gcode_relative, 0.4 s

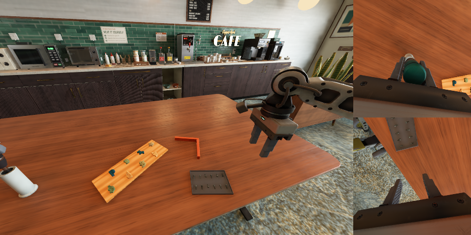R 371 -330 181, 0 0 -100, 98 -17 0, 49. L 479 474 196, 32 12 -94, 35 -94 0, 33. Base. Head -10 31. Camera 129 -16 464, 85 -15 -51, -18 -98 0

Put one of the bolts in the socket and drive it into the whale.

T2 G91 G1 X0.9 Y-0.7 Z61.8 A0.0 B0.0 C0.0 S22.5
